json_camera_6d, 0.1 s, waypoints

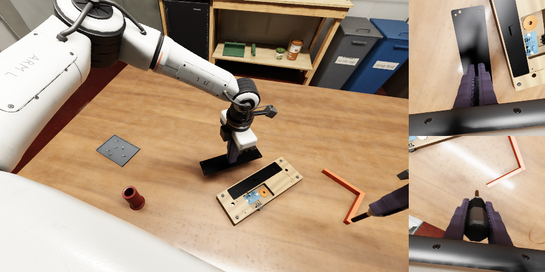R 394 154 390, 0 64 77, 99 -10 9, 30. L 91 73 608, 1 64 77, 33 72 -60, 7. Base. Head 23 50. Camera 591, 0 -64 -77
{"right": {"position": [0.394, 0.154, 0.390], "rotation": [-0.135, -0.763, 0.633, 0.991, -0.103, 0.087], "gripper": 0.030}, "left": {"position": [0.091, 0.073, 0.608], "rotation": [0.943, -0.261, 0.208, 0.334, 0.725, -0.603], "gripper": 0.007}, "base": [0.000, 0.000, 0.000], "head": [0.397, 0.874]}

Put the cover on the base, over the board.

{"right": {"position": [0.412, 0.163, 0.379], "rotation": [-0.134, -0.762, 0.634, 0.991, -0.102, 0.087], "gripper": 0.020}, "left": {"position": [0.104, 0.086, 0.588], "rotation": [0.947, 0.242, -0.211, -0.321, 0.727, -0.607], "gripper": 0.000}, "base": [0.000, 0.000, 0.000], "head": [0.383, 0.874]}
